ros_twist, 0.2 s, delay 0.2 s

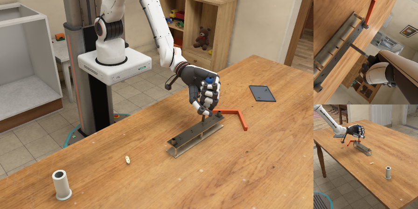R 769 -101 168, 68 -71 -19, 69 71 -18, 0, tips 49 92 145, 29 59 90, 8 56 92, -14 51 84, -32 49 80. Base. Camera 1228 -779 717, -60 58 -55, 69 73 1

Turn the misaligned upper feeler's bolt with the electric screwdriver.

twist: {linear: {x: -0.036, y: -0.019, z: -0.003}, angular: {x: 0.00, y: 0.01, z: -0.50}}
gripper: {position: 0.000}
thumb: {thumb_x: 0.000, thumb_y: 0.000, thumb_z: 0.000}
index: {index_x: 0.000, index_y: 0.000, index_z: 0.000}
middle: {middle_x: 0.000, middle_y: 0.000, middle_z: 0.000}
ring: {ring_x: 0.000, ring_y: 0.000, ring_z: 0.000}
little: {little_x: 0.000, little_y: 0.000, little_z: 0.000}
cmd_vel: {linear: {x: 0.000, y: 0.000}, angular: {z: 0.00}}
